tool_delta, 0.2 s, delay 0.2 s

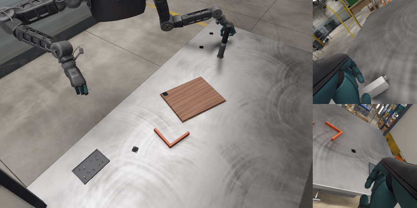R -359 789 746, 0 100 0, 54 0 -84, 7, tips 17 31 107, 18 63 108, 6 43 74, -10 41 66. L 538 936 1466, 8 100 -1, -100 8 3, 14, tips 17 -26 106, 17 -67 108, 6 -43 74, -10 -40 66. Base. Camera 962, 0 76 65, 100 0 0

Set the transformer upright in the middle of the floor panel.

R500499500t500500500i500500500m500500500r500500500 L504501515503500500501t500501500i500499500m500500500r500500500 B500500500
